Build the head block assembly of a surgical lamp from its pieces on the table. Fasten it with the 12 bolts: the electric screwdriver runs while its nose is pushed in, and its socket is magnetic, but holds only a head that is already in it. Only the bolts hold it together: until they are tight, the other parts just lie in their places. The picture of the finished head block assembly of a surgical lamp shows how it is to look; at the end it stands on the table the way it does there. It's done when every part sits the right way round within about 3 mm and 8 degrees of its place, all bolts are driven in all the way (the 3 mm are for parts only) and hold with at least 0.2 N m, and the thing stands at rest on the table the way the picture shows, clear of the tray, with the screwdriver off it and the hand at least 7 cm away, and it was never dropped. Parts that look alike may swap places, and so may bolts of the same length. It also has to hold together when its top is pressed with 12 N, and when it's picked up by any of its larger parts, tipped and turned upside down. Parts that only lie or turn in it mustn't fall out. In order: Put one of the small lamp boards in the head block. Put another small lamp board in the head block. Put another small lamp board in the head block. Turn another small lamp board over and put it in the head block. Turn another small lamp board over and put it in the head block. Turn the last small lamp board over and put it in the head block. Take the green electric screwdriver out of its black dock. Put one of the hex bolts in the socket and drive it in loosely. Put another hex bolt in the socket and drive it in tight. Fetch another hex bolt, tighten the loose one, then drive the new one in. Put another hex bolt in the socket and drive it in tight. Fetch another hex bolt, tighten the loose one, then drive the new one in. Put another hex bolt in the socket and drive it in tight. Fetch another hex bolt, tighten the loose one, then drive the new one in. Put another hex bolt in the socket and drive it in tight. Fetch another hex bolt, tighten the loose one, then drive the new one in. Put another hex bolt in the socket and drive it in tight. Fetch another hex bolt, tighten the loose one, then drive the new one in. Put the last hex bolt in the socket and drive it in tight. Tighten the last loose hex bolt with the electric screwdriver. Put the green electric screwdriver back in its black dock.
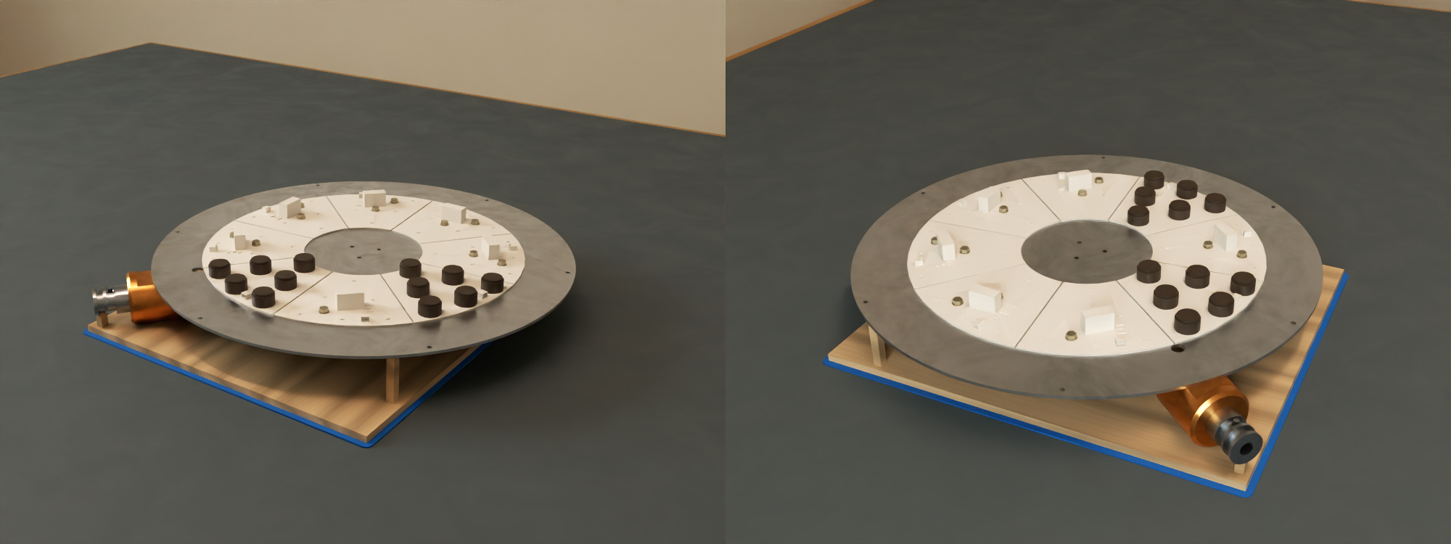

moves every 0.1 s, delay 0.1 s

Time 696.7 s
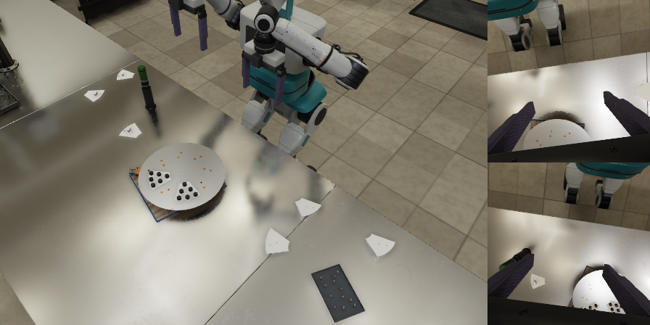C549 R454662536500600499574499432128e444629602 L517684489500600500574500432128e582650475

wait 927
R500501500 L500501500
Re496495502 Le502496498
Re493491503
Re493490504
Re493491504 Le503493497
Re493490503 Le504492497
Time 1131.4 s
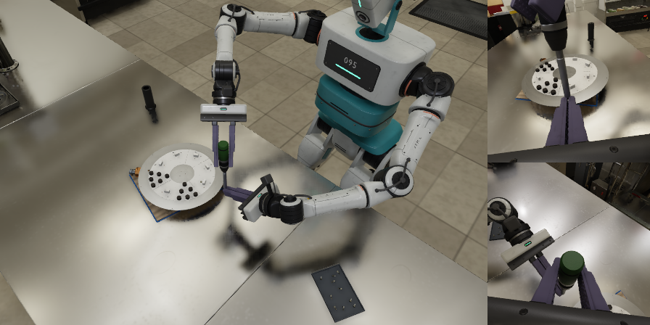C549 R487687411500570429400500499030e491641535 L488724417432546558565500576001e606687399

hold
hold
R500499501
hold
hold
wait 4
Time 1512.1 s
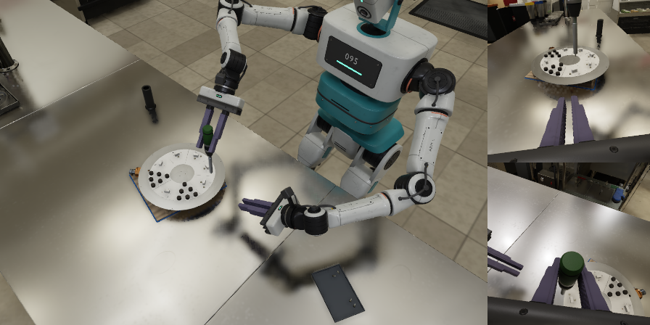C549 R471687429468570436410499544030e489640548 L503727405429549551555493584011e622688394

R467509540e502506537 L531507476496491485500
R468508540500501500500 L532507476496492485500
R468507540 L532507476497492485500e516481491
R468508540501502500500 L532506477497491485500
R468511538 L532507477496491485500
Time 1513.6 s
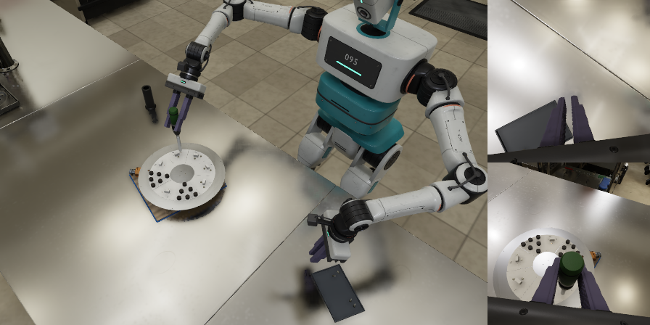C549 R440704468467571438411499546030e493650579 L556738365482598506496493600011e640667383

L524509484497494489500
L517512489498496492500
L510515493498498495500
L505517497499499498500
L501514499
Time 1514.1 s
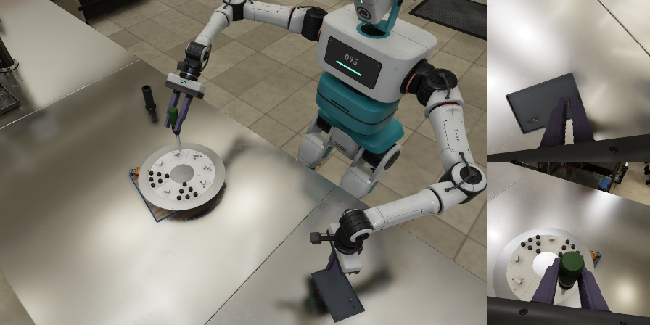C549 R440704468467571438411499546030e493650578 L568744357500600501485499599011e638667383

L500508500
hold
hold
hold
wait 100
L501502500
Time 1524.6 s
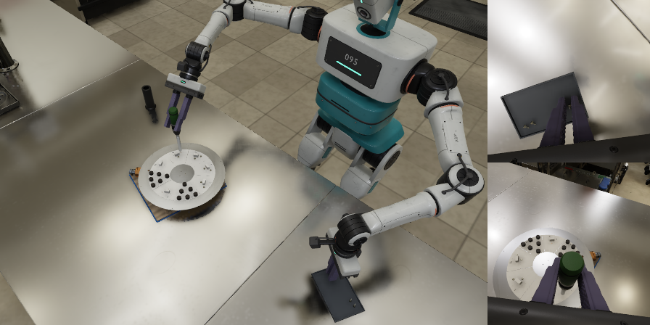C549 R440704468467571438411499546030e493650578 L568748357500600500485499599011e638669384

R501501500 L501505500
R501502500 L501506500
R501503501 L500506500
L500505500500500500489
R500501501
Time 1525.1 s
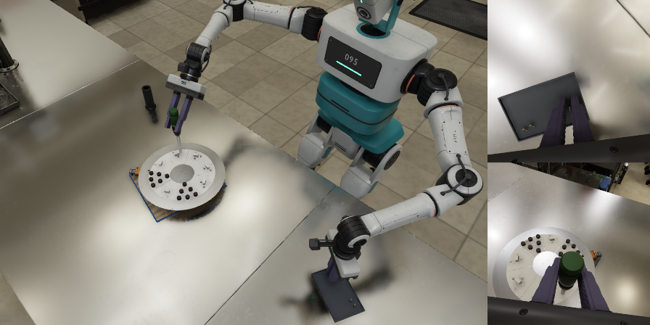C549 R440705468467571438411499546030e493650579 L568750357500600500485499599011e637669384

hold
R499500500
R500500500
R501500499
R501500500
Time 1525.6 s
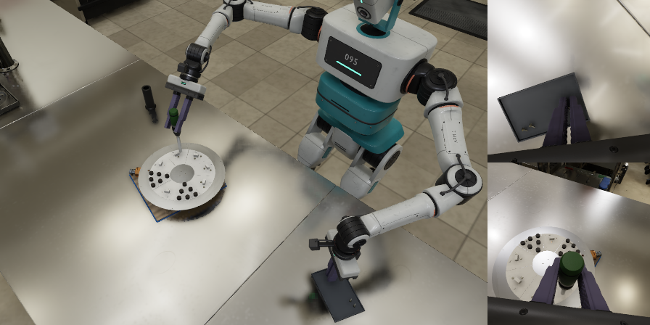C549 R440706468467571438411499546030e493650579 L568750357499600500485500599006e637670384

R501501500
R500502500
R500502500
R500502500
hold
hold
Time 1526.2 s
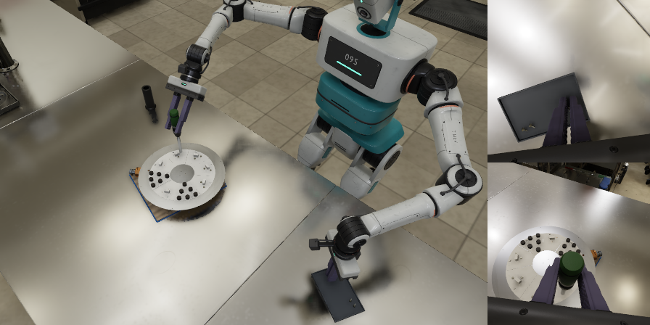C549 R440706468467571438411499546030e493651579 L568750357499600500485500599006e637670384

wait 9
R500502500 L501498501
R500503500 L501493500500501500500
R500505500 L500490498500504500500
R500506500 L499493496500509500500
R500506500 L499497495500512500500
R500506500 L499499494500514500500
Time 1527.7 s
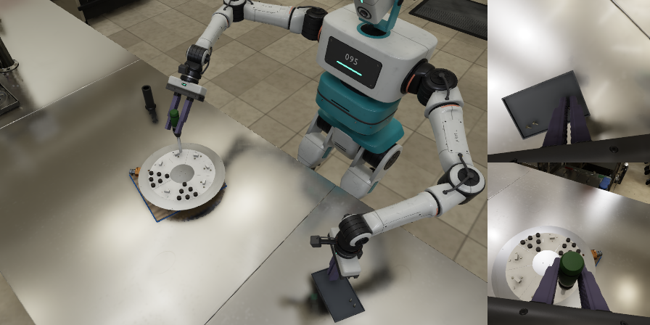C549 R440707468467571438411499546030e493651578 L569747356499600500492500600006e638668384

R500506500 L499501495500512500500
L500504496500508500500
R500506500 L500506498500504500500
L500508499500502500500
L499508499500501500514
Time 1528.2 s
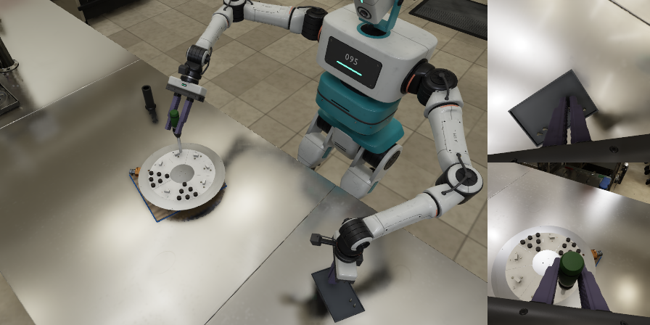C549 R440707468467571438411499546030e493651578 L569748354499600501510499599006e637669384

L499504500500500500504
hold
L500501500
hold
hold
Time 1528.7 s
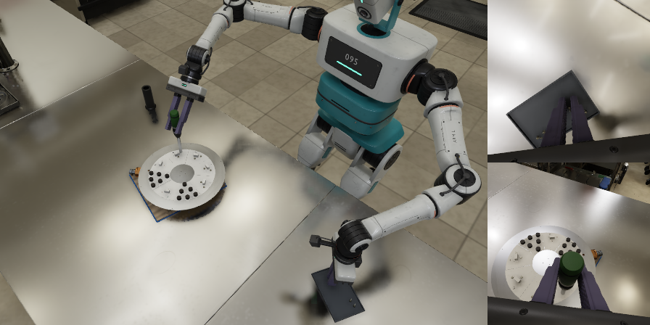C549 R440707468467571438411499546030e493651578 L568750354499600501511499599010e636669384

hold
R500506501
L500498500
L501493500
L504491499500500497500
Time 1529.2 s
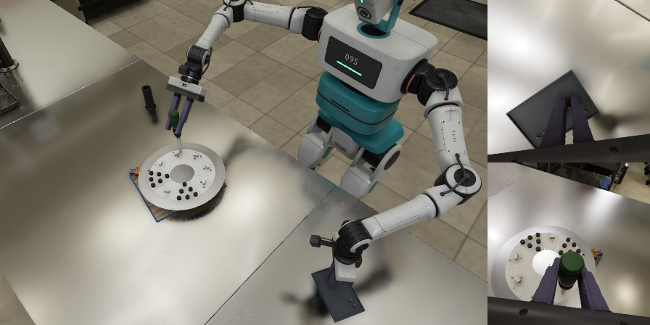C549 R440707468467570437411499546030e493651579 L569750354499600501511499599010e636669384

L510494499499500494500
L512497499499500493500
L511500499500499494500
L507500499500500496500
R500506500 L503500499500500498500
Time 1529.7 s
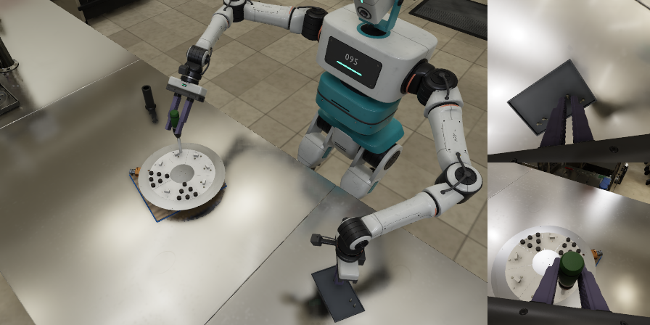C549 R440707468467570437411499546030e493651579 L574747354508600500510499599010e636668384

L500500500
hold
hold
hold
hold
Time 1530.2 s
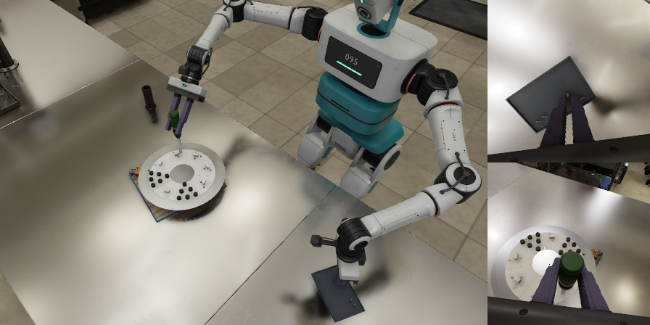C549 R440708468467571437411499546030e493651578 L574747354510599500510499599010e635668384

hold
hold
hold
hold
R500506500
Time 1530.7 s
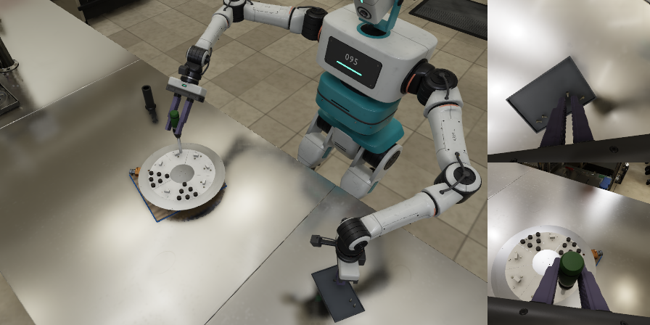C549 R440708468467571437411499546030e493651578 L574747354510600500510499599010e635668384

hold
hold
hold
hold
hold
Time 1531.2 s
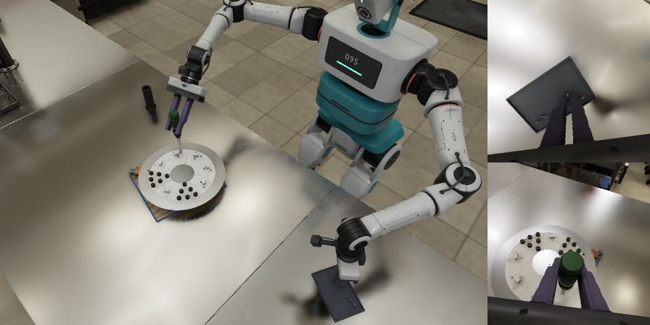C549 R440708468467571438411499546030e493651578 L574747354510600500510499599010e635668384

hold
hold
hold
hold
hold
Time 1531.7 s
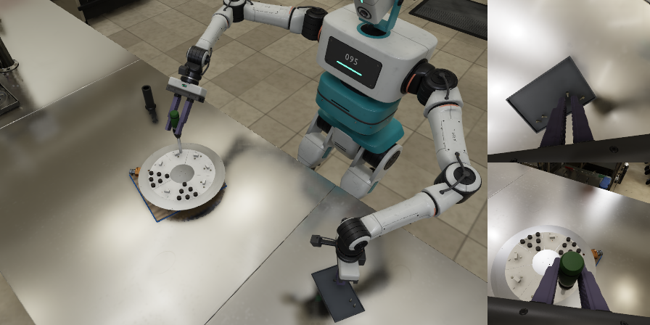C549 R440708468467571438411499546030e493651578 L574747354510600500510499599010e635668384

hold
hold
hold
hold
hold
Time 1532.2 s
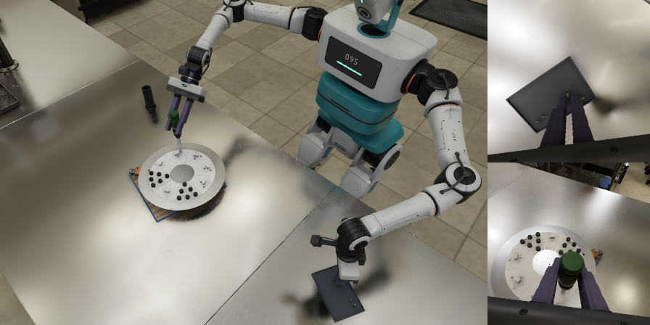C549 R440708468467571438411499546030e493651578 L574747354510600500510499599010e635668384

hold
hold
hold
hold
hold
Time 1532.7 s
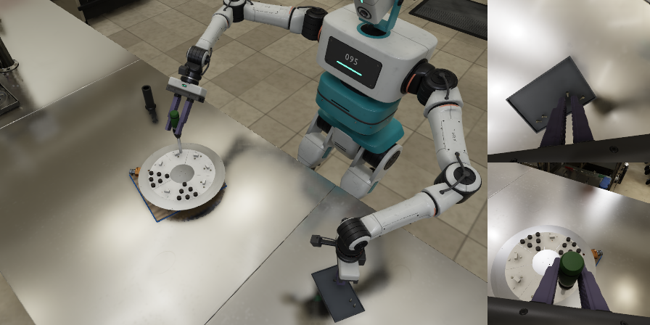C549 R440708468467571438411499546030e493651578 L574747354510600500510499599010e635668384

hold
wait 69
R500501501 L500503500
R500496501 L499507500
R499490498 L499508500
R498482494 L500506500500500500490
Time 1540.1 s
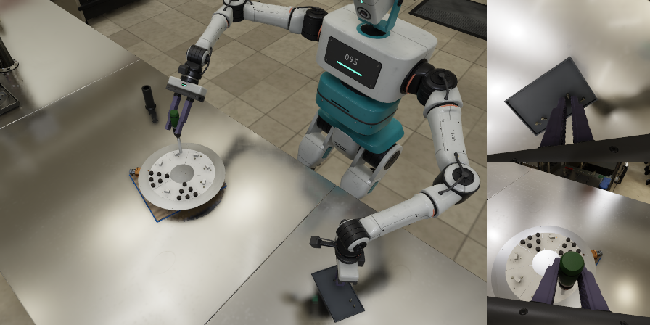C549 R440707468467571437411499546030e493651579 L574749354510599500510499599010e635668384

R497482488e496492489 L501504500
R496496485
R496506488
R498508495
R500504499
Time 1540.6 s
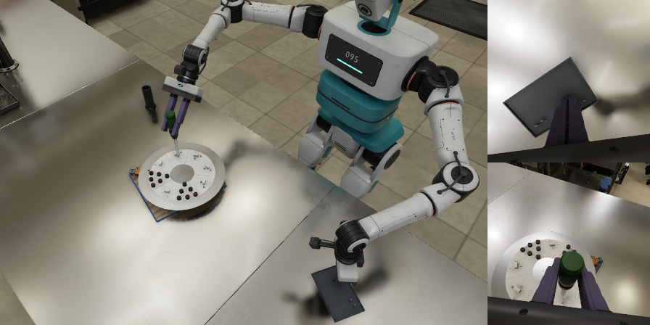C549 R438704462467571438411499546030e491649573 L574750353510600500510499599002e634667384

hold
hold
hold
hold
hold
hold
hold
hold
hold
hold
hold
R500500499
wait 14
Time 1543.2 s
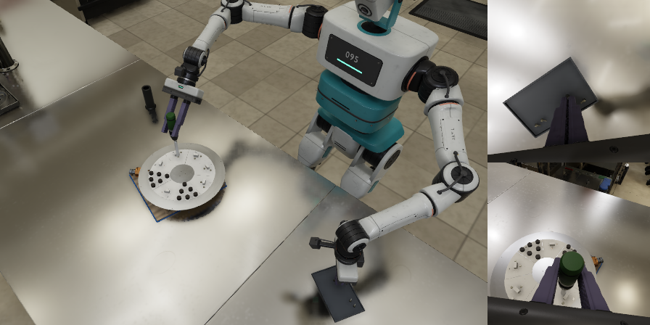C549 R438705462467571438411499546030e491650573 L574750353510600500510499599002e634667384

hold
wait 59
L500500500
R500501500 L500493500
R500502500 L498484501500500501500
R500502500 L490478507501502504500
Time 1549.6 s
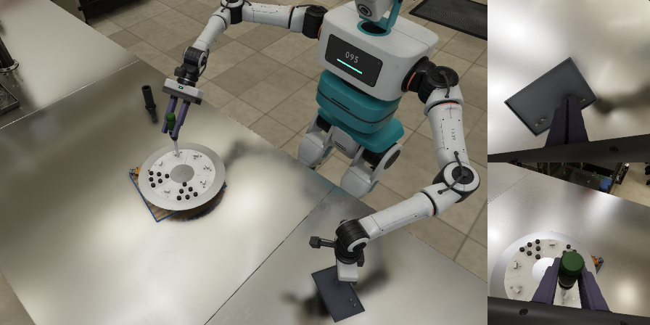C549 R438706462467571438411499546030e491650573 L574748354510600500510499599002e634667384

R500502500 L481479514503503507500
L471484521505505511500
R501501501 L464490526507506514500
L460493528507506516500
R500501501 L459494529507507517500
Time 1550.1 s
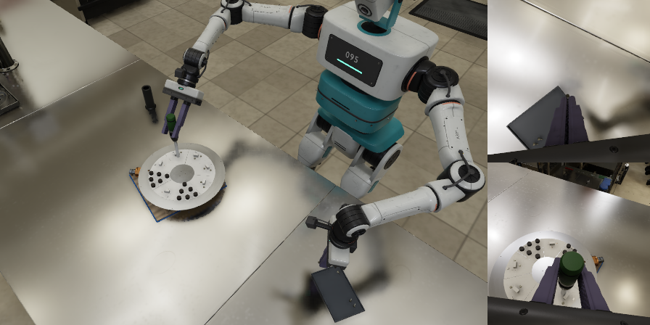C549 R438706462467571438411499546030e491650573 L559739364491599508519494598002e636665384

L459494530507507516500
R500503500 L458492529507507516500
R500505500 L458492529507507517500
R500507500 L459493528507506517500
R500507500 L459494529507506516500
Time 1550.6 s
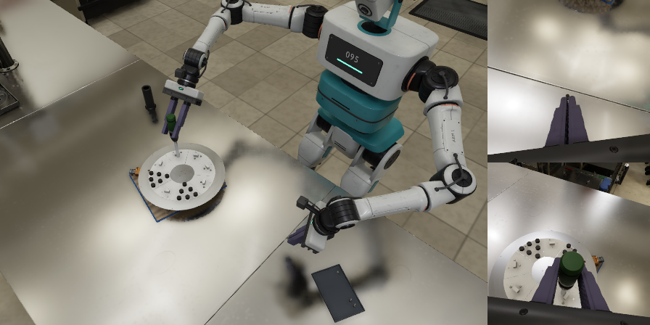C549 R438707462467571438411499546030e491650573 L537735381464590524535489593002e634670385

R500506500 L459493528506507516500
R500507500 L459492528506507516500
L459491529507506516500
L459491529507506517500
L460491528506506517500
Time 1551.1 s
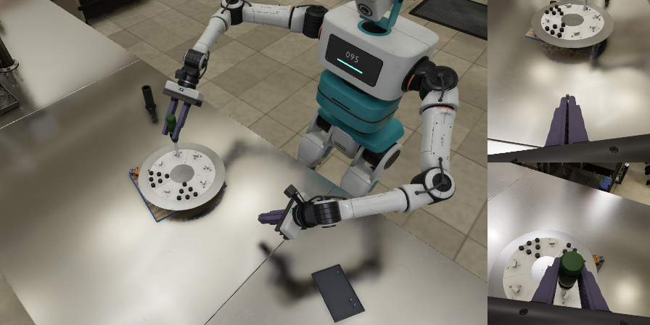C549 R438708462467571438411499546030e491651573 L514730397443571541550490586002e626678389

L461491528506506516500
L462491529507507516500
L463492528506506515500
L467493525505505514500
L476494518504504511500
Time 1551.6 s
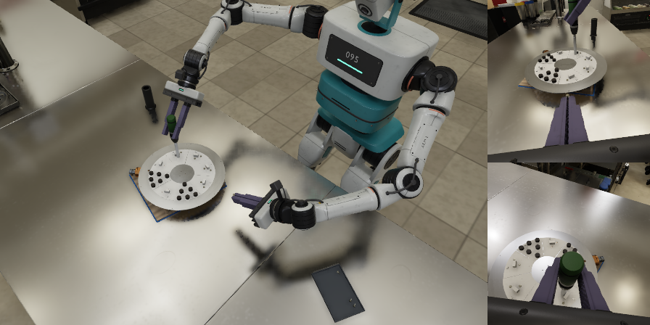C549 R438708462467571438411499546030e491651573 L493725413431546556562497578002e612687399

R500506500 L485497512503502507500
L492498505
hold
hold
L500501500
